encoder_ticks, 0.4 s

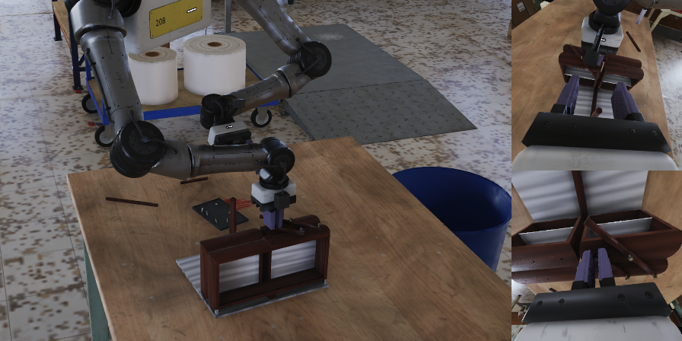R joints 40 26 -73 89 46 -82 85, 459 -109 180, 1 0 -100, 44 90 0, 10. L joints 44 21 -117 118 -39 -83 -83, 312 -30 273, 83 -43 -36, -46 -89 0, 54. Torso joints 583. Base. Camera 1321 -1507 1174, -49 74 -46, 83 56 2
2506,2342,1220,3056,2570,1117,3019,10,2549,2286,721,3394,1605,1104,1103,54,583,0,0,2048

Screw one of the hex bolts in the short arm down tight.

2592,2356,1090,3052,2644,1186,2445,10,2549,2286,721,3393,1604,1105,1104,54,584,0,0,2048
